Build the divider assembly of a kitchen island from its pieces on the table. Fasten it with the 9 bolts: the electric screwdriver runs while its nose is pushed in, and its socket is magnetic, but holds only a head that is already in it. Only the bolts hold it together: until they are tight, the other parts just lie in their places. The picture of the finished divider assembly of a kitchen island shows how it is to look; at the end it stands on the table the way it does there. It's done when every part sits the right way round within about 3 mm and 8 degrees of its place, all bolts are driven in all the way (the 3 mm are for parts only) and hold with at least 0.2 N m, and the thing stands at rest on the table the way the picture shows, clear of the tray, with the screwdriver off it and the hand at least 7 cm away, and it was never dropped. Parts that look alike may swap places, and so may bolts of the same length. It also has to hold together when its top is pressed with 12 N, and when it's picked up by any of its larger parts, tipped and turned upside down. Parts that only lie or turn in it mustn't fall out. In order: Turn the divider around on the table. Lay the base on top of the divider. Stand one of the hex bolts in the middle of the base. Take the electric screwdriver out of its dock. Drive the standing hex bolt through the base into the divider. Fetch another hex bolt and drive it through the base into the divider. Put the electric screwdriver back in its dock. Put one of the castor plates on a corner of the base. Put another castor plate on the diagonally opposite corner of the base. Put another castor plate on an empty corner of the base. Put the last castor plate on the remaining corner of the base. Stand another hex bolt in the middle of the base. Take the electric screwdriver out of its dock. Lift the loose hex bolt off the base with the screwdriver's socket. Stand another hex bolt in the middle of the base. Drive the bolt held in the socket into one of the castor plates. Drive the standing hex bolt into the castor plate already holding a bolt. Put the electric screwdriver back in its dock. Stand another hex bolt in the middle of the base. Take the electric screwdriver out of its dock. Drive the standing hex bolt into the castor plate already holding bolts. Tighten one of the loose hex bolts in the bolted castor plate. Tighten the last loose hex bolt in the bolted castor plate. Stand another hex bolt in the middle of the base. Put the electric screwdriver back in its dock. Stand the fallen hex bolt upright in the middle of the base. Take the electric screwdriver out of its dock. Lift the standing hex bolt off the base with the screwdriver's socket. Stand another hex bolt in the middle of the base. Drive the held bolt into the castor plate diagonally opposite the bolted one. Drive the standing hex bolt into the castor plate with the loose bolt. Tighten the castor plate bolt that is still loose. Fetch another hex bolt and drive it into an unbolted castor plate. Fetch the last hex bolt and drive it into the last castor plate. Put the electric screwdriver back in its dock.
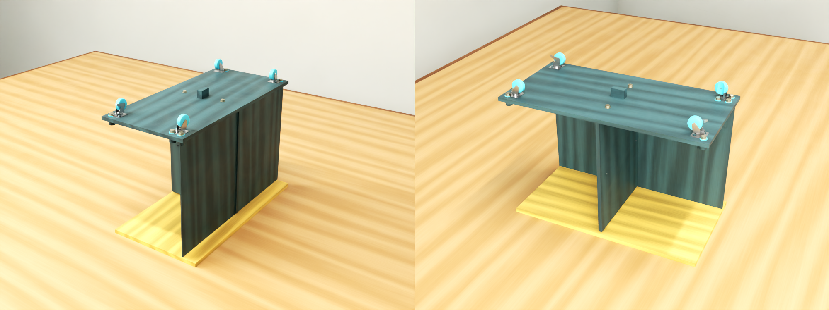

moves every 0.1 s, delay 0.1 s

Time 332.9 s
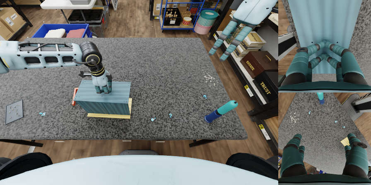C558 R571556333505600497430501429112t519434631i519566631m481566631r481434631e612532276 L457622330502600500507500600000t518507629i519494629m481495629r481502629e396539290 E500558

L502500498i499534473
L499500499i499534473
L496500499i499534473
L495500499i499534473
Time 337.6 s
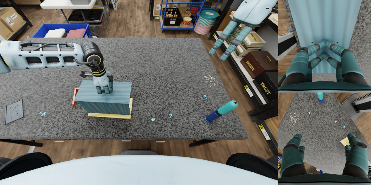C558 R571556333505600497430501429112t519434631i519566631m481566631r481434631e613532276 L458622330502600500507500600000t519507629i519494629m481495629r481502629e397539290 E500558

Li498534473
L497500498i498534473
L501500499i498534473
Li498534473
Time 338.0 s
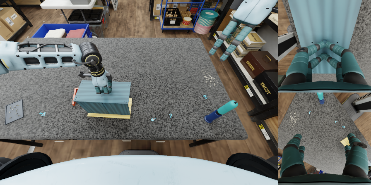C558 R571556333505600497430501429112t519434631i519566631m481566631r481434631e613532276 L456622329502600500507500600000t518507629i519494629m481495629r481502629e395539289 E500558

Li498534474
Li498534473
Li498534473
Li498534473
Li498534473
Li498534473
Li498534473
Li498534473
Li498534473
Li498534473
Li498534473
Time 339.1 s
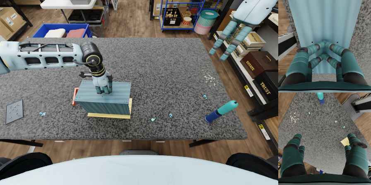C558 R571556333505600497430501429112t519434631i519566631m481566631r481434631e613532276 L457622330502600500507500600000t519507629i519494629m481495629r481502629e396539290 E500558

Li498534473
Li498534473
Li498534473
Li498534473
Li498534473
Li498534473
Li498534473
Li498534473
Li498534473
Li498534473
Li498534473
Li498534473
Li498534473
Li498534473
Li498534473
Lt501478487i498534473
Li498534473
Li498534473
Lt500478487i498534473
L500500499i498534473
Li498534473
L501500499i498534473
Li498534473
L500500499i498534473
L499500499i498534473
L498500499i498534473
L497500500i498534473
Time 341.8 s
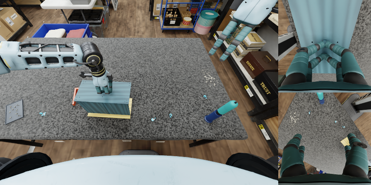C558 R571556333505600497430501429112t519434631i519566631m481566631r481434631e613532276 L457622330502600500507500600000t519507629i519494629m481495629r481502629e396539290 E500558

L498500500i498534473
L500500500i498534473
Li498534473
Li498534473
Li498534473
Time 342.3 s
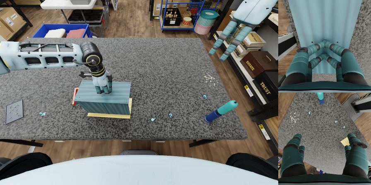C558 R571556333505600497430501429112t519434631i519566631m481566631r481434631e613532276 L457622330502600500507500600000t519507629i519494629m481495629r481502629e396539290 E500558

Li498534473
Li498534473
Li498534473
Li498534473
Li498534473
Li498534473
Li498534473
Li498534473
Li498534473
Li498534473
Li498534473
Li498534473
Li499534473
Li499534473
Li499534473
Li499534473
Li499534473
Li499534473
Li499534473
Li499534473
Li499534473
Li499534473
Li499534473
Li499534473
Li499534473
Li499534473
Li499534473
Li499534473
Li499534473
Li499534473
Li499534474
Li499534474
Li499534473
Li499534473
Li499534473
Li499534473
Li499534473
Li499534473
Li499534473
Li499534473
Li499534473
Li499534473
Li499534473
Li499534473
Li499534473
Li499534473
Li499534473
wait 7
L500499499t500483491i500527482m500527482r500473481
L500495499t500494497i500510495m500510495r500490495
L500489499t500501500i500499500m500499500r500501500
L500478499t500503500i500497500m500497500r500503500e499489497
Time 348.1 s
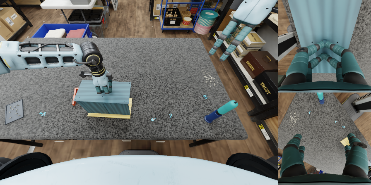C558 R571556333505600497430501429112t519434631i519566631m481566631r481434631e613532276 L457622330502600500507500600000t519507630i519493630m481495630r481503630e396539290 E500558

L500468499t500501500i500500499m500500499r500500499
L499460499t500502500i500500499m500499499r500501499
L499457499t500508501i500492501m500491501r500512501
L500461499t500509501i500491501m500490501r500513501
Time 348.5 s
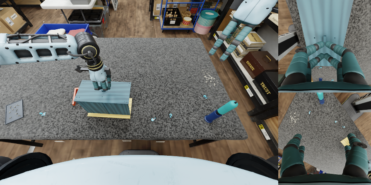C558 R571556333505600497430501429112t519434631i519566631m481566631r481434631e613532276 L457612330502600500507500600002t519509630i519492629m481492630r481505630e395535288 E500558

L500469499i500491501m500491501
L500480499i500495501
Lt500502501m500497501r500503501
Lr500502500
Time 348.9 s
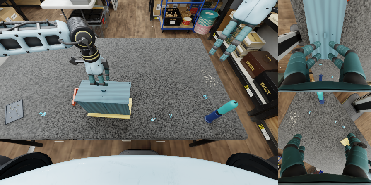C558 R571556333505600497430501429112t519434631i519566631m481566631r481434631e613532276 L457602330502600500507500600019t519518631i519482631m481483631r481517631e394532287 E500558

Lm500499500
Li500499500
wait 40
Lt499503500i500497501m500496501r500503501
Lt499515503i500485504m500484504r500515504
Lt500529503i500468504m500468504r500532504
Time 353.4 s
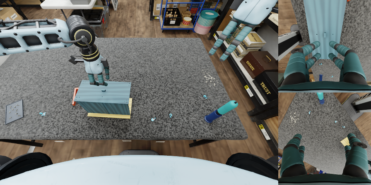C558 R571556333505600497430501429112t519434631i519566631m481566631r481434631e613532276 L457602330502600500507500600022t519519631i519481631m481481631r481519631e395532287 E500558

Lt500539500i500459500m500460500r500541500
Lt500531498i500465497m500465497r500536497
Lt500521497
Lt500510498i500489497
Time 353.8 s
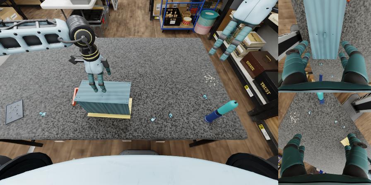C558 R571556333505600497430501429112t519434631i519566631m481566631r481434631e613532276 L457602330502600500507500600096t519556634i519445634m481445634r481555634e395532287 E500558

hold
Lt500501499
hold
hold
hold
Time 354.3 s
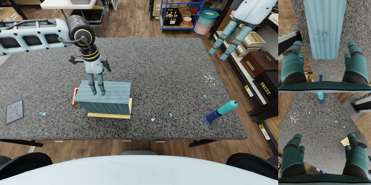C558 R571556333505600497430501429112t519434631i519566631m481566631r481434631e613532276 L457602330502600500507500600112t519566631i519434631m481435631r481566632e395532287 E500558

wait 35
B500504500
B500514500
B500525500
B500536500
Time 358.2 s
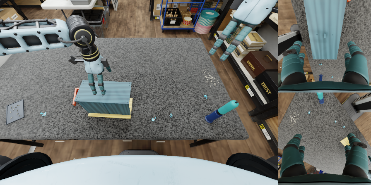C558 R571557333504600497430501429112t519434631i519566631m481566631r481434631e611532276 L457602330501600500507500600112t519566631i519434631m481435631r481566632e393532287 E500558

B500545500
B501554500
B501559500
B500563500
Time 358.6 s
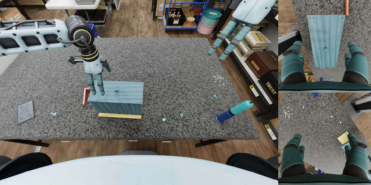C558 R571556333505600497430501429112t519434631i519566631m481566631r481434631e612531276 L456602330502600500507500600112t519566631i519434631m481435631r481566632e394532287 E500558

B500564500
B501563500
B501561500
B500556500
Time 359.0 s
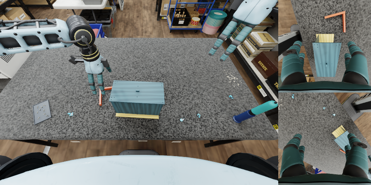C558 R571556333505600497430501429112t519434631i519566631m481566631r481434631e613532276 L457602330502600500507500600112t519566631i519434631m481435631r481566632e395532287 E500558

B500549500
B500540500
B501530500
B500519500
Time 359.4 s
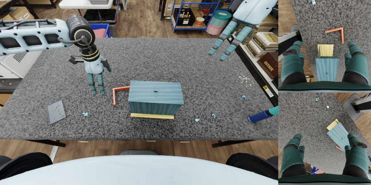C558 R571556333505600497430502429112t519434631i519566631m481566631r481434631e614532276 L458602330502600500507500600112t519566631i519434631m481435631r481566632e396532287 E500558

hold
hold
L503499498
hold
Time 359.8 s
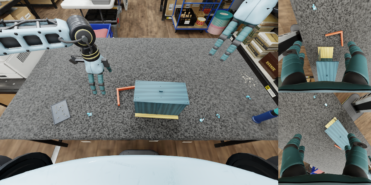C558 R572556333505600497430501429112t519434631i519566631m481566631r481434631e614532276 L458602330502600500507500600112t519566631i519434631m481435631r481566632e396532287 E500558

hold
hold
hold
hold
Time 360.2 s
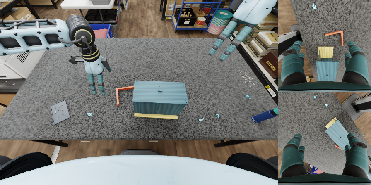C558 R571556333505600497430501429112t519434631i519566631m481566631r481434631e613532276 L457602330502600500507500600112t519566631i519434631m481435631r481566632e395532287 E500558

hold
hold
hold
hold
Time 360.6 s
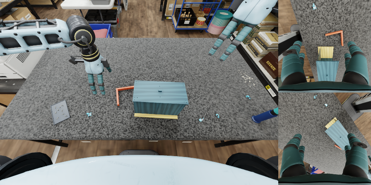C558 R571556333505600497430501429112t519434631i519566631m481566631r481434631e613532276 L457602330502600500507500600112t519566631i519434631m481435631r481566632e394532287 E500558

hold
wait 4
Lt500498500i500502500m500501500r500498500
L492501498500504500500t500496501i500505501m500505501r500495501
L481503496500509500500t500492503i500513504m500512504r500487504
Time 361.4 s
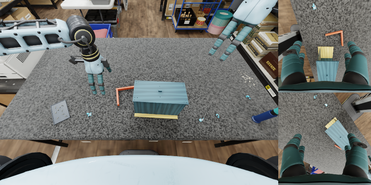C558 R571556333505600497430501429112t519434631i519566631m481566631r481434631e613532276 L457602330502600500507500600112t519565631i519435631m481435631r481565632e395532287 E500558

L465506494500516500500t500483504i500526505m500526505r500474505
L452507491501522500500t500475504i500539503m500539503r500461503
L442508490501526500500t500477502i500536500m500537500r500463500
L437507488501529500500t500479499i500533495m500533495r500466495
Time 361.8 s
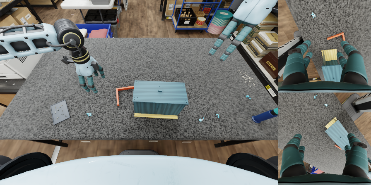C558 R571556333505600497430501429112t519434631i519566631m481566631r481434631e613532276 L446604328502600500525500597066t519545636i519463637m481463637r481537637e389534281 E500558

L434508488500530501500t500489497i500517494m500517494r500483494
L433509488500530501500t500482492i500520488m500520488r500480488
L432511487500530501500t500518497i500468498m500468498r500533498
L432512487500530501500t500517498i500468500m500468500r500532500
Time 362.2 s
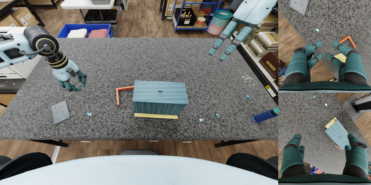C558 R571556333505600497430501429112t519434631i519566631m481566631r481434631e613532276 L426607325502600500554499584018t519524631i519490629m481490629r481510629e378540267 E500558

L434515487501530501500
L437518487501530501500t500504498i500487498m500487498r500513498
L441524488501526501500t500497500i500501500m500500499r500500499
L445529490500521501500t500499498i500499498m500499498r500501498
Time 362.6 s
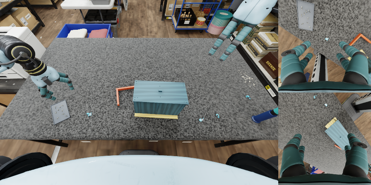C558 R571556334505600497430501429112t519434631i519566631m481566631r481434631e613532276 L405612321502600500579498562070t519544630i519457630m481457631r481543631e373546253 E500558

L450536492500513501500t500500499m500499499
L454541493i500498499
L459548492
L463553492
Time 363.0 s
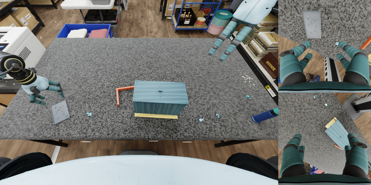C558 R571556334505600497430501429112t519434631i519566631m481566631r481434631e613532276 L390623319502600499587498549069t519543629i519457629m481457629r481543629e372549246 E500558

L466555492
L468556492
L472549493501500501500
L478539494
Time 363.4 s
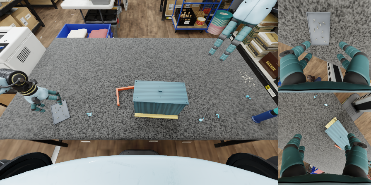C558 R571556334505600497430501429112t519434631i519566631m481566631r481434631e613532276 L379641317502600499587499549070t519543629i519457629m481457629r481543629e372551247 E500558

L486525495
L493513497
hold
hold
